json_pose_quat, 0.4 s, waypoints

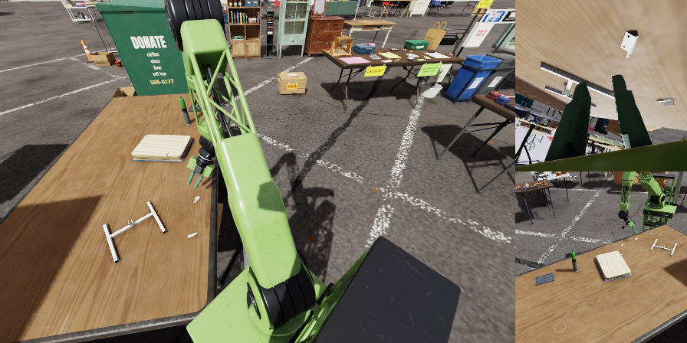R 658 -59 80, 5 62 -78, -79 -46 -41, 26. Base. Camera -2 138 790, 51 -49 -71, -70 -72 0
{"arm": {"position": [0.658, -0.059, 0.080], "rotation": [0.307, -0.844, 0.421, 0.125], "gripper": 0.026}, "base": [0.000, 0.000, 0.000]}

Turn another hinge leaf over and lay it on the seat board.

{"arm": {"position": [0.700, -0.034, 0.073], "rotation": [0.398, -0.649, 0.631, 0.151]}}
